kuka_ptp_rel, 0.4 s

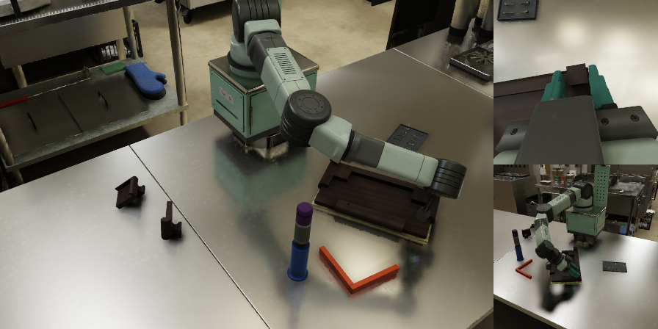R joints 23 103 83 62 -52 75 -91, 524 182 63, -36 61 -70, 86 51 -1, 39. Camera 972 -709 882, -63 42 -65, 56 83 0

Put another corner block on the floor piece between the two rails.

PTP_REL {A1 6.36, A2 -4.21, A3 0.05, A4 9.32, A5 -2.39, A6 -1.07, A7 6.59}
